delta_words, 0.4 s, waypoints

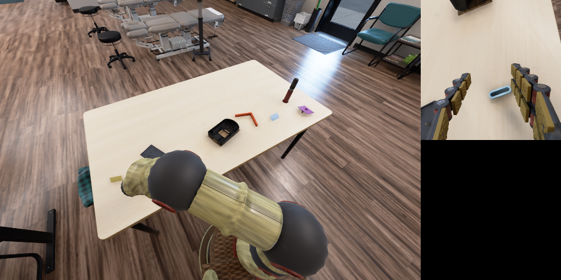R -171 779 372, 47 66 58, 58 26 -77, 66. Base. Camera 846, 0 81 59, 100 0 0

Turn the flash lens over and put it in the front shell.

R right 2 up 1 away 1 tipnear 3 cw 18 tipleft 22 close 5
